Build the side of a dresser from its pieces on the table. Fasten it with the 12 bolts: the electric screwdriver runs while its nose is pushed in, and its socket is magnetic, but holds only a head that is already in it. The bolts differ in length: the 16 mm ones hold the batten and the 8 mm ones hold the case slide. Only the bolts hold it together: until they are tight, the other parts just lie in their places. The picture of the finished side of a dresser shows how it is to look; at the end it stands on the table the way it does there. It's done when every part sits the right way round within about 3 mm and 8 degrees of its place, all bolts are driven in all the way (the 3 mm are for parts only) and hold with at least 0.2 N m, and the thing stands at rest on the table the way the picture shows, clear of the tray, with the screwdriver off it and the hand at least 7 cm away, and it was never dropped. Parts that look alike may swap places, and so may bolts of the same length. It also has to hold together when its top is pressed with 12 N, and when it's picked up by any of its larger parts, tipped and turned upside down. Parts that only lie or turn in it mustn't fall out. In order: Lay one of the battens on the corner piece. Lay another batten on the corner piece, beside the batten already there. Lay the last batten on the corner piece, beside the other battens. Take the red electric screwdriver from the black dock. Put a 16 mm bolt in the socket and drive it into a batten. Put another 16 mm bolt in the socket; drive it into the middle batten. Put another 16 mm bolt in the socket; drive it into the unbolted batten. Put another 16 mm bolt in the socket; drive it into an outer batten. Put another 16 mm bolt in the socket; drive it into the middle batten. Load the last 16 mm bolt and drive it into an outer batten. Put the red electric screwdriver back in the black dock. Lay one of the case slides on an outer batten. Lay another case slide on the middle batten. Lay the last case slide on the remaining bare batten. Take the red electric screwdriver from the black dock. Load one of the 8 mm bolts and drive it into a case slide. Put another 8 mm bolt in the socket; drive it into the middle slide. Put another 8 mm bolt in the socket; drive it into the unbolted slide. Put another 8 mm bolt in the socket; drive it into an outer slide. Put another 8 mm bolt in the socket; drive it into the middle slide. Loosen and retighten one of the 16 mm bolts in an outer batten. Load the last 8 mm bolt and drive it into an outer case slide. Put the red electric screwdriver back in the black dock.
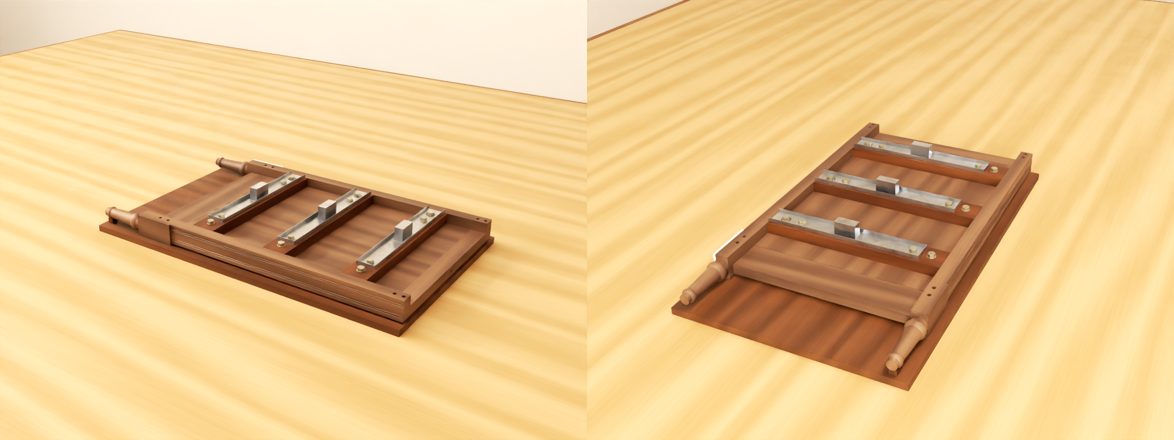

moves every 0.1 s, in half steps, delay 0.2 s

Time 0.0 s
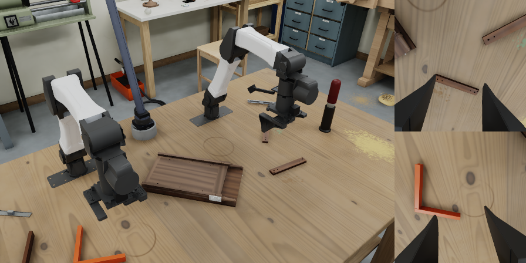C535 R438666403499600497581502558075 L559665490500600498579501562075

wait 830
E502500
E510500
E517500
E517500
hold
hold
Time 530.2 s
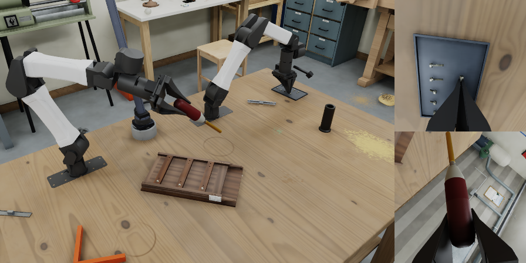C535 R489626460593528477535438570035 L605694605501600500418500443002

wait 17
R517466503503502483500 L500496500
R524470507 L500492500
R538480515505504486500 L500480497
R554490522508506486500 L501466487499504499500
R567502532511508486500 L501458467496510496500
R571508541511508486500 L503456439493516493500
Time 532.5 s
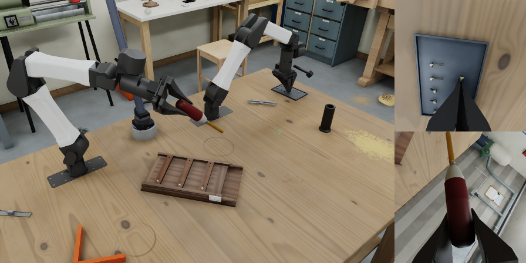C535 R491627461593528477536437569035 L605693605500600500418500443002

R561502540510508484500 L503462414490522490500
R547490532507506484500 L500474394487528490500
R533478521 L491482386484532490500
R521468510505502483500 L481482384483532489500
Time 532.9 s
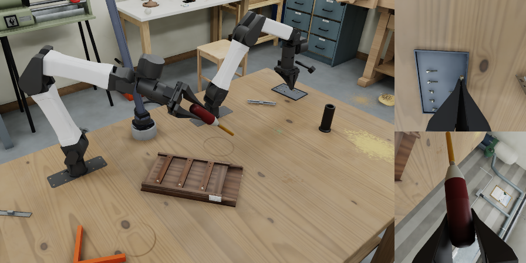C535 R501636468591531474541435564035 L605684596505600496413502450002

L474486383483534489500
R516462501 L469492386483534489500
L462492387484534490500
L455488392484532490500
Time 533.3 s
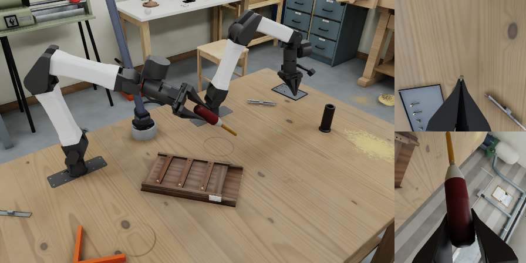C535 R503638471591532474541434563035 L603681573510598484405504469002

L449488395484532490500
L446492398483534489500
L442496396481534490500
L439500391480536492500
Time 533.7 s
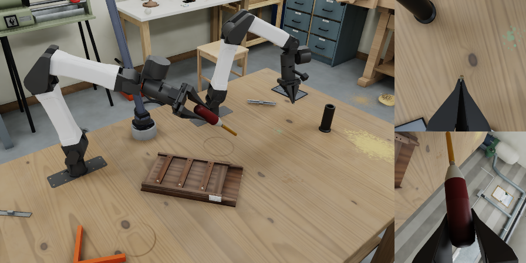C535 R503638471591532474541434563035 L595678553512595472401509490002

L439504388480536492500
L440508389480536492500
L439510396482534493500
L432508401480534495500
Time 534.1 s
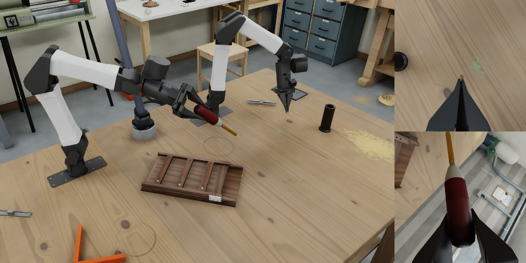C535 R503638471591532474541434563035 L583678532510590458402516511002

L426506406480534497500
L422504411480534497500
L420502416479536499500
L415500423480536500500
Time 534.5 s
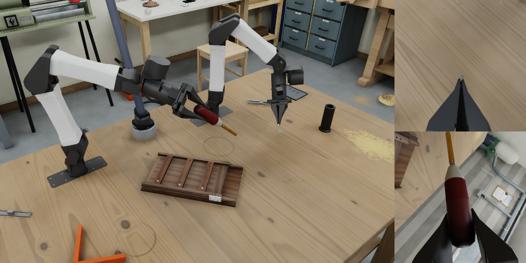C535 R503638471591532474541434563035 L571679513502584445407522531002

L408498431479536502500
L396498438480536503500
L395496448482534505500
L402492458485530504500
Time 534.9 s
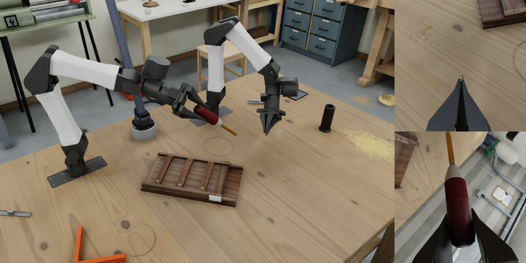C535 R503638471591532474541434563035 L555679498489576436417528548002

L420486467489522503500
L440480478492516503500
L463478486
L480480492497504500500
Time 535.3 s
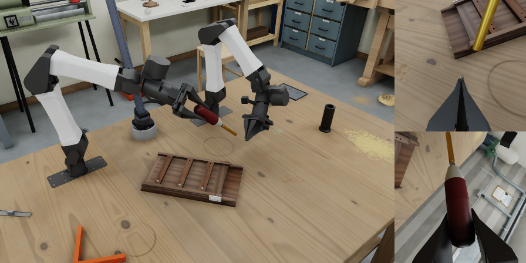C535 R503638471591532474541434563035 L537678490474569432427532561002

L490486496
hold
hold
hold
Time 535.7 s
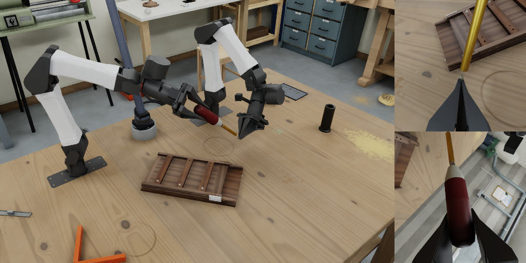C535 R503638471591532474541434563035 L532674488471567432430534563002

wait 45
L500498500499500501500
L499496499494502506500
L496492496492502511500
L494492497
L494492497496502504500
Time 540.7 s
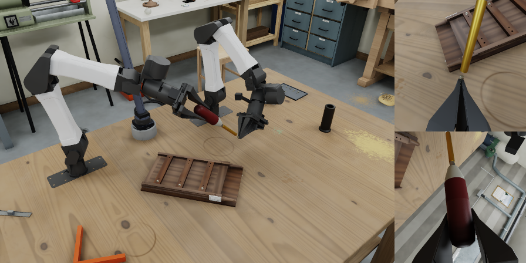C535 R503638471591532474541434563035 L531674488470566431430534563002

L496494499
L496492499
L496492499
hold
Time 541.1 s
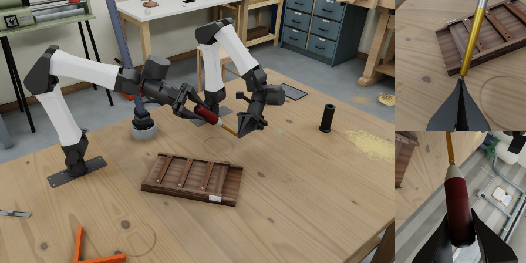C535 R503638471591532474541434563035 L531672487467563429429533562002

L500496500
hold
L499498499
L500498497
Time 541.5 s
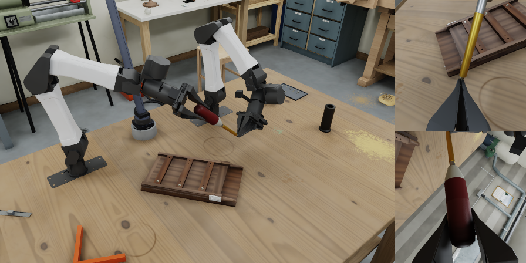C535 R503638471591532474541434563035 L530671487467563429429533562002

L500496500
L499494501499496499500
L497496500491490494500
L497496497489488495500
L499496496496500501500
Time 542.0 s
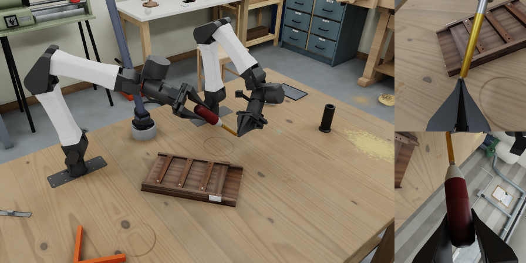C535 R503638471591532474541434563035 L530671487469563429428534561002

L499494499509514508500
L497494500516522512500
L494494500513518510500
L496494499500504503500
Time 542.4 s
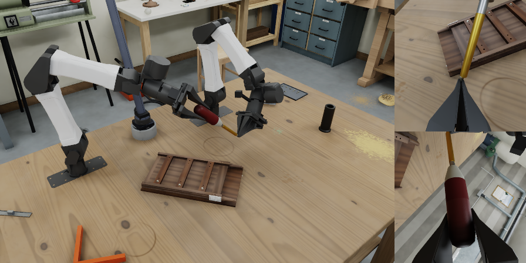C535 R503638471591532473541434563035 L530671487468564430429532562002

L499496499489492497500
L499496499489490497500
hold
hold
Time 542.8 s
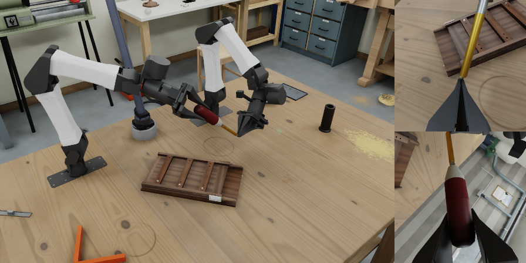C535 R503638470591532473541434563035 L530671487467564431430532564002

L497494497
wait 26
L499498499
L497500500
hold
hold
